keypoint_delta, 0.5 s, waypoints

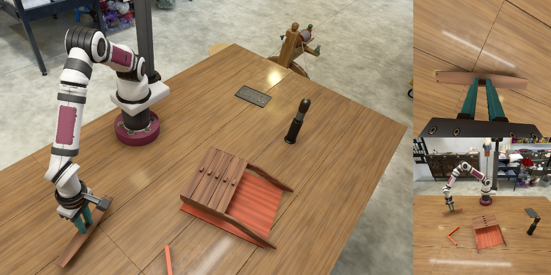R -270 775 381, -1 100 -1, -35 -1 -94, 17. Camera 829, 6 72 69, 100 -8 0

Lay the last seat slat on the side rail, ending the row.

R673435552500500494504500509
